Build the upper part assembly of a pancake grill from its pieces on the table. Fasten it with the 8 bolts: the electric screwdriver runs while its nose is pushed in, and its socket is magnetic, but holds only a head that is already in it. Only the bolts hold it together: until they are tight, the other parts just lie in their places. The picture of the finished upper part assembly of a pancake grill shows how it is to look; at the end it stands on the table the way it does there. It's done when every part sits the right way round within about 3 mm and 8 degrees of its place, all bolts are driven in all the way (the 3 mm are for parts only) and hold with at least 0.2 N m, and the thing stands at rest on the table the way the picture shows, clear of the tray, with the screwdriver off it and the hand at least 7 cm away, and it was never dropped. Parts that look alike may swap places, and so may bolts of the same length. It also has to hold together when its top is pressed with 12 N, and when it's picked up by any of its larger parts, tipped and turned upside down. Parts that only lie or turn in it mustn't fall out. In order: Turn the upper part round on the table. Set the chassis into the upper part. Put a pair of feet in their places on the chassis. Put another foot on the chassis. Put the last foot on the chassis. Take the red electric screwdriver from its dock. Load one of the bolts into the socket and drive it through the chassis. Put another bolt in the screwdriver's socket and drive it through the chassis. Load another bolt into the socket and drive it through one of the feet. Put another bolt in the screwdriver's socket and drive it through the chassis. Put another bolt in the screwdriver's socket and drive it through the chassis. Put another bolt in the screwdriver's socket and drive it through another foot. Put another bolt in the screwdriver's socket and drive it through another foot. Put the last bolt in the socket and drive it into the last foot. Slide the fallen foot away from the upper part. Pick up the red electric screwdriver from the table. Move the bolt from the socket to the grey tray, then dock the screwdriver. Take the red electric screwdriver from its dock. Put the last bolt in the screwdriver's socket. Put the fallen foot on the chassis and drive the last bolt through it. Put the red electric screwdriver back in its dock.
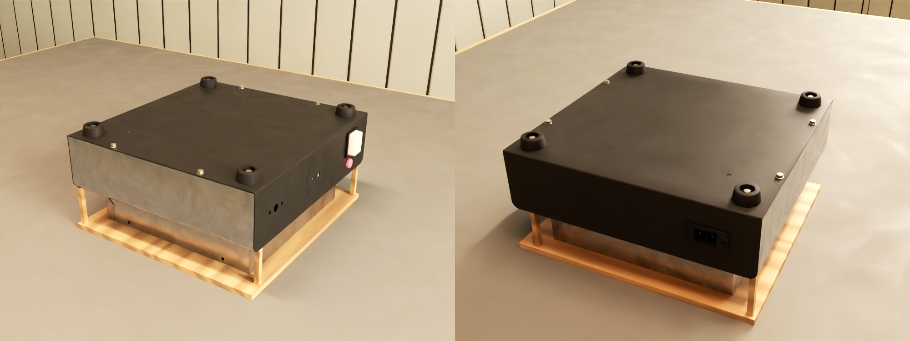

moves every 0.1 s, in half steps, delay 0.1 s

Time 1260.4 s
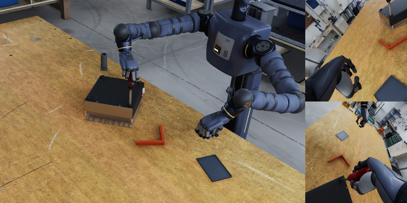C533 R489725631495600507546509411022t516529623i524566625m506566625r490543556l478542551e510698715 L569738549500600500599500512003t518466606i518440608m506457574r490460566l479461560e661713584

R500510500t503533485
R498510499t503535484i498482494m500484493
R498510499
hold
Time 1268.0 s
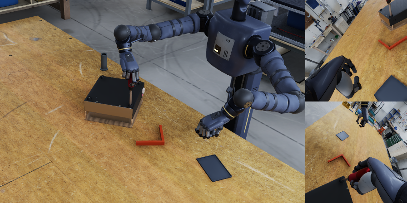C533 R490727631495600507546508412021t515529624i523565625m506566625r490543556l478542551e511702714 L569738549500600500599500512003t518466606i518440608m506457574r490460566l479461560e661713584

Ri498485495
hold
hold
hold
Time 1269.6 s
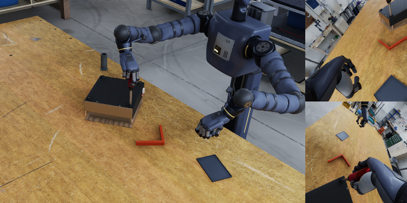C533 R490727631495600507546508412021t515529624i523565625m506566625r490543556l478542551e512704712 L569738549500600500599500512003t518466606i518440608m506457574r490460566l479461560e660713584

R498502501
hold
hold
hold
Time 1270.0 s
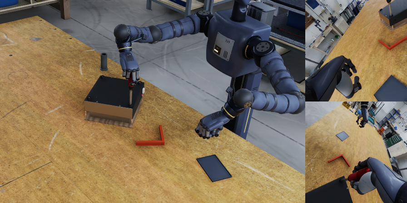C533 R490726631495600507546508412021t515529624i523565625m506566625r490543556l478542551e512703713 L569738549500600500599500512003t518466606i518440608m506457574r490460566l479461560e660713584

hold
hold
hold
hold
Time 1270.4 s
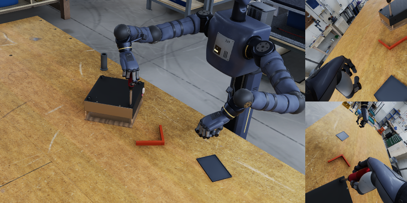C533 R490726631495600507546508412021t515529624i523565625m506566625r490543556l478542551e512703713 L569738549500600500599500512003t518466606i518440608m506457574r490460566l479461560e660713584

hold
R496508501
R496512501
R498512499
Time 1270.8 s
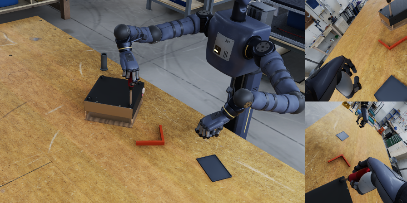C533 R490726631495600507546508412021t515529624i523565625m506566625r490543556l478542551e512704713 L569738549500600500599500512003t518466606i518440608m506457574r490460566l479461560e660713584

R498512499
hold
hold
R496508501
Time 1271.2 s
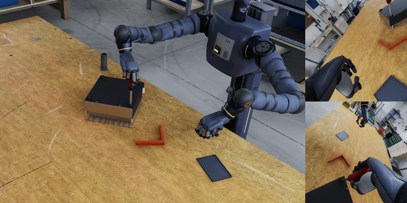C533 R490727631495600507546508412021t515529624i523565625m506566625r490543556l478542551e512704713 L569738549500600500599500512003t518466606i518440608m506457574r490460566l479461560e660713584

hold
hold
R498508499
hold
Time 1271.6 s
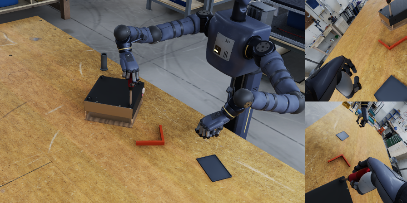C533 R490727631495600507546508412021t515529624i523565625m506566625r490543556l478542551e512704713 L570738549500600500599500512003t518466606i518440608m506457574r490460566l479461560e660713584

Rt504533486
Re508518492
hold
R498508501
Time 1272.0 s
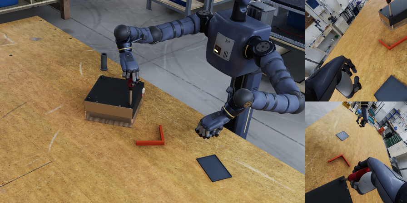C533 R490727631495600507546508412021t515529624i523565625m506566625r490543556l478542551e513705712 L569738549500600500599500512003t518466606i518440608m506457574r490460566l479461560e661713584

R498506501
hold
hold
hold
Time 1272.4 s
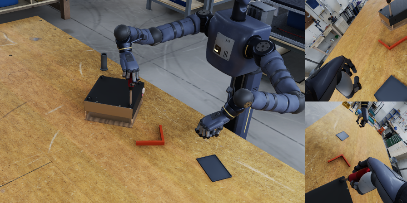C533 R490727631495600507546508412021t515529624i523565625m506566625r490543556l478542551e513705711 L569738549500600500599500512003t518466606i518440608m506457574r490460566l479461560e661713584

hold
hold
hold
hold
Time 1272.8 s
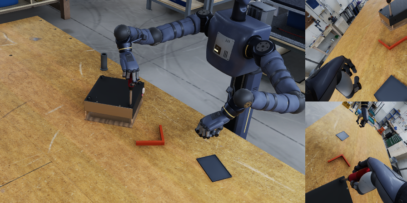C533 R490727631495600507546508412021t515529624i523565625m506566625r490543556l478542551e513705711 L569738549500600500599500512003t518466606i518440608m506457574r490460566l479461560e661713584

hold
hold
hold
R498504499
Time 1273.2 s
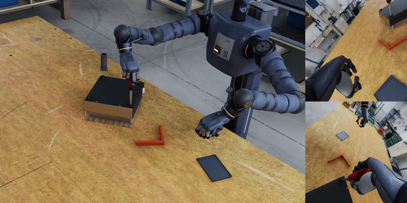C533 R490727631495600507546508412021t515529624i523565625m506566625r490543556l478542551e513705711 L569738549500600500599500512003t518466606i518440608m506457574r490460566l479461560e661713584

R498502499
R498500499
R496500499
hold
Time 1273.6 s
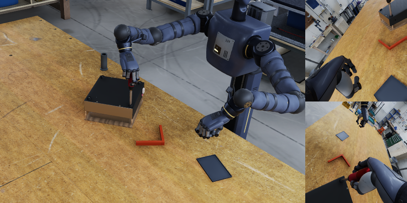C533 R490726631495600507546509412021t515529624i523565625m506566625r490543556l478542551e513705711 L569738549500600500599500512003t518466606i518440608m506457574r490460566l479461560e661713584

hold
hold
hold
hold
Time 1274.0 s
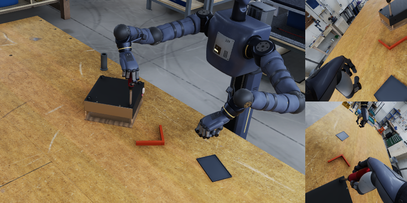C533 R490726631495600507546509412021t515529624i523565625m506566625r490543556l478542551e513705711 L569738549500600500599500512003t518466606i518440608m506457574r490460566l479461560e661713584

hold
hold
hold
R498508501
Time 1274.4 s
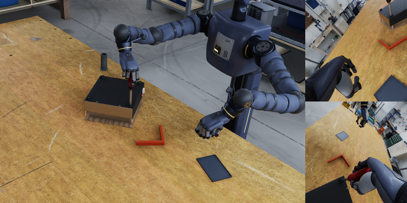C533 R490726631495600507546509412021t515529624i523565625m506566625r490543556l478542551e513705711 L569738549500600500599500512003t518466606i518440608m506457574r490460566l479461560e661713584

R498512501
R498512501
hold
R498510499
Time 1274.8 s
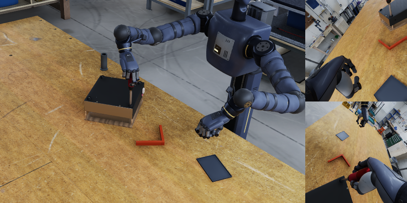C533 R490727631495600507546508412021t515529624i523565625m506566625r490543556l478542551e513705711 L569738549500600500599500512003t518466606i518440608m506457574r490460566l479461560e661713584

hold
R498508499
hold
hold
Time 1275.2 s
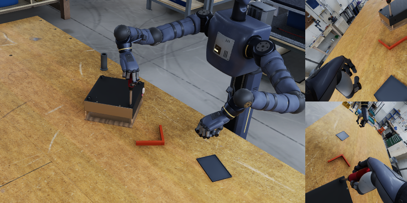C533 R490727631495600507546508412021t515529624i523565625m506566625r490543556l478542551e513705711 L569738549500600500599500512003t518466606i518440608m506457574r490460566l479461560e661713584

hold
hold
hold
Re506514493
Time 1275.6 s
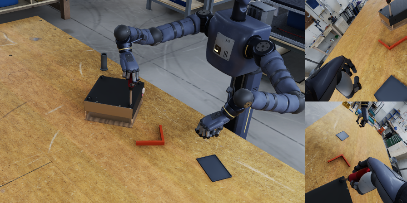C533 R490727631495600507546508412021t515529624i523565625m506566625r490543556l478542551e513705711 L569738549500600500599500512003t518466606i518440608m506457574r490460566l479461560e661713584

hold
hold
R498506501
hold
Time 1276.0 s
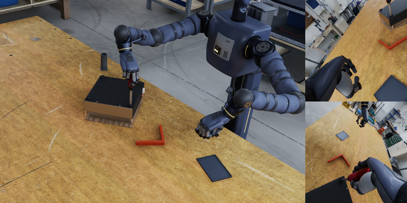C533 R490727631495600507546509412021t515529624i523565625m506566625r490543556l478542551e514707710 L570738549500600500599500512003t518466606i518440608m506457574r490460566l479461560e660713584

hold
hold
hold
hold
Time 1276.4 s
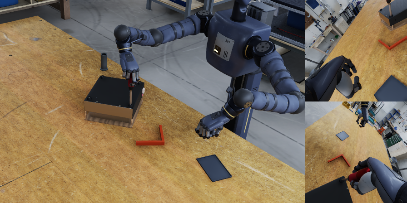C533 R490727631495600507546508412021t515529624i523565625m506566625r490543556l478542551e514707710 L569738549500600500599500512003t518466606i518440608m506457574r490460566l479461560e660713584

hold
hold
hold
hold
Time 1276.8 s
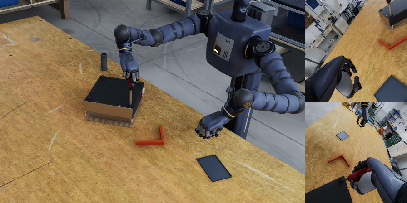C533 R490727631495600507546508412021t515529624i523565625m506566625r490543556l478542551e514707710 L569738549500600500599500512003t518466606i518440608m506457574r490460566l479461560e660713584

hold
R496506501
R496502501
R496500499
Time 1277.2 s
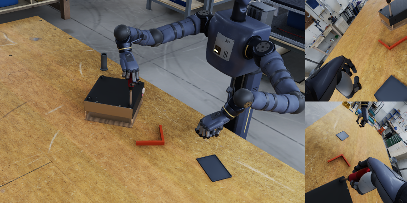C533 R490726631495600507546508412021t515529624i523565625m506566625r490543556l478542551e514706710 L569738549500600500599500512003t518466606i518440608m506457574r490460566l479461560e660713584

R498500499t504533486
hold
hold
hold
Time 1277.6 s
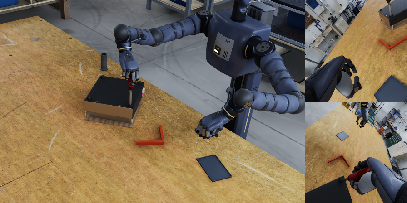C533 R489726631495600507546509412021t515529624i523565625m506566625r490543556l478542551e514706710 L569738549500600500599500512003t518466606i518440608m506457574r490460566l479461560e660713584

hold
hold
R498502501
hold
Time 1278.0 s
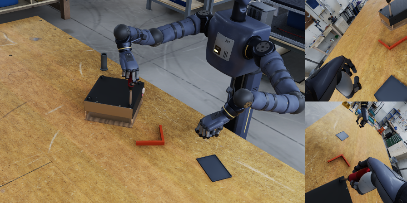C533 R489726631495600507546509412021t515529624i523565625m506566625r490543556l478542551e514706710 L569738549500600500599500512003t518466606i518440608m506457574r490460566l479461560e660713584

R498504501t504535484i498483494m499485493
R498508501m499484493
R498510499t505536483
R498512499
hold
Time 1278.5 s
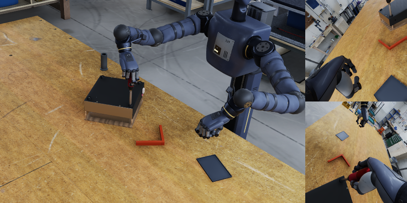C533 R489726631495600507546508412021t515530624i524565625m505565625r490543556l478542551e514706710 L569738549500600500599500512003t518466606i518440608m506457574r490460566l479461560e660713584

hold
hold
hold
hold
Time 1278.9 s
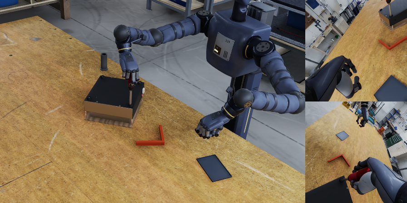C533 R489727631495600507546509412021t515530624i524565625m505565624r490543556l478542551e514706710 L569738549500600500599500512003t518466606i518440608m506457574r490460566l479461560e660713584

hold
Rt504536484m501485494
hold
hold
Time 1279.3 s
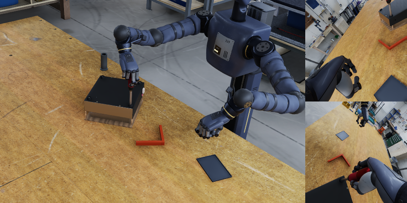C533 R489727631495600507546509412021t516530624i524565625m505565624r490543556l478542551e514706710 L569738549500600500599500512003t518466606i518440608m506457574r490460566l479461560e660713584

Re508514494
hold
hold
hold
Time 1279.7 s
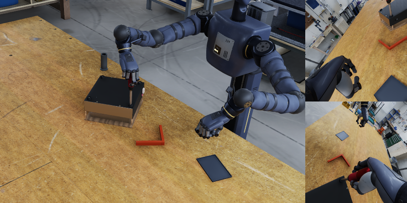C533 R490727631495600507546508412021t516530624i524565625m506565625r490543556l478542551e515707709 L569738549500600500599500512003t518466606i518440608m506457574r490460566l479461560e661713584

R498508501
hold
hold
hold
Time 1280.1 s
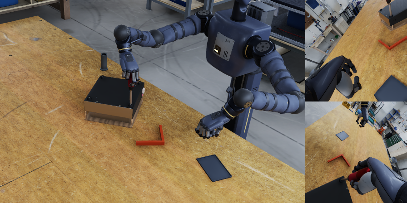C533 R490727631495600507546508412021t515530624i524565625m506566625r490543556l478542551e515707709 L569738549500600500599500512003t518466606i518440608m506457574r490460566l479461560e661713584

hold
hold
hold
hold
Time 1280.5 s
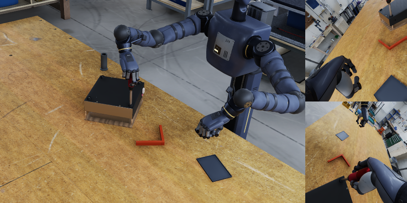C533 R490727631495600507546508412021t515530624i524565625m506566625r490543556l478542551e515708709 L569738549500600500599500512003t518466606i518440608m506457574r490460566l479461560e661713584

hold
hold
hold
hold
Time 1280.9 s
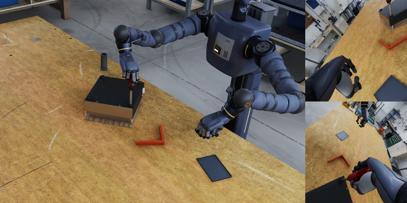C533 R490727631495600507546508412021t515530624i524565625m506565625r490543556l478542551e515708709 L569738549500600500599500512003t518466606i518440608m506457574r490460566l479461560e661713584

hold
hold
hold
Ri497483494
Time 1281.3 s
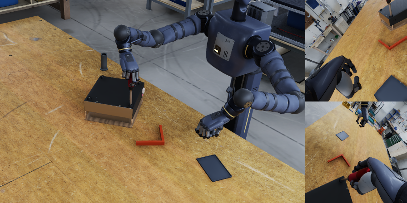C533 R490727631495600507546508412021t515530624i524565625m506566625r490543556l478542551e515708709 L569738549500600500599500512003t518466606i518440608m506457574r490460566l479461560e661713584

hold
hold
Rt505536483
hold
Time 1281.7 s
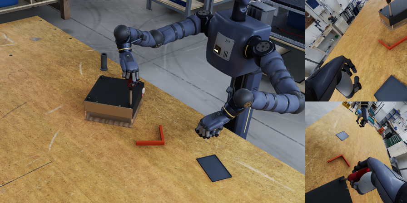C533 R490727631495600507546508412021t515530624i525565625m506566625r490543556l478542551e515708709 L569738549500600500599500512003t518466606i518440608m506457574r490460566l479461560e661713584

hold
hold
hold
R498506501t505534484m499485494
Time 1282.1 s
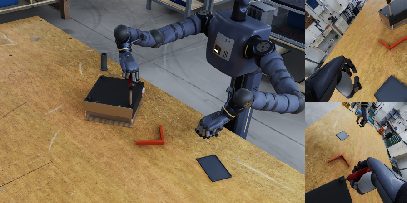C533 R490727631495600507546508412021t516530624i525565625m506566625r490543556l478542551e515708709 L569738549500600500599500512003t518466606i518440608m506457574r490460566l479461560e661713584

R498504501t505533485i497484494m499486494
R498502501t505533486i497484495
R498500501t504532486i497485495m500487495
hold
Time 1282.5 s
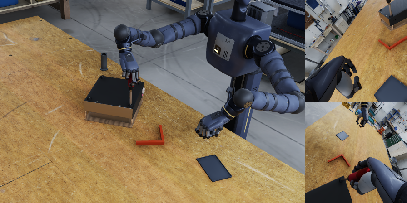C533 R490726631495600507546508412021t516530624i524565625m506565625r490543556l478542551e515707709 L569738549500600500599500512003t518466606i518440608m506457574r490460566l479461560e661713584

hold
Rt504531487
hold
hold
hold
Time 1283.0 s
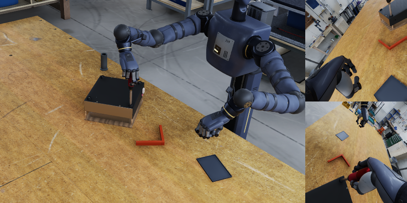C533 R490726631495600507546509412021t516529624i524565625m506566625r490543556l478542551e515707709 L569738549500600500599500512003t518466606i518440608m506457574r490460566l479461560e661713584

hold
Rt504534485i497483494m499486494
R498508501t505535484m499485494
R498512501t505536484i497482494
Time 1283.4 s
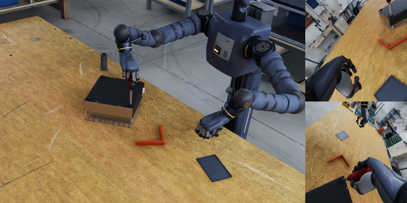C533 R490726631495600507546509412021t516530624i524565625m506566625r490543556l478542551e515707709 L569738549500600500599500512003t518466606i518440608m506457574r490460566l479461560e661713584

R498512501
R498510501
R498510501
Rt505536483
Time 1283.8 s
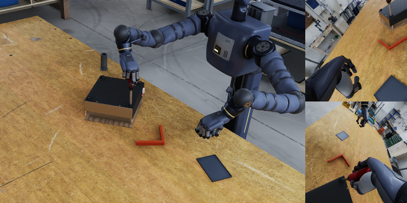C533 R490727631495600507546508412021t516530624i524565625m505565625r490543556l478542551e515708709 L569738549500600500599500512003t518466606i518440608m506457574r490460566l479461560e661713584

hold
hold
hold
hold
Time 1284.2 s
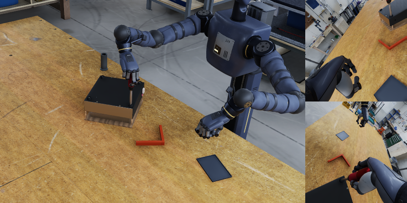C533 R490727631495600507546508412021t516530624i524565625m505565625r490543556l478542551e515708709 L569738549500600500599500512003t518466606i518440608m506457574r490460566l479461560e661713584

hold
hold
Rt504536484e505508495
hold
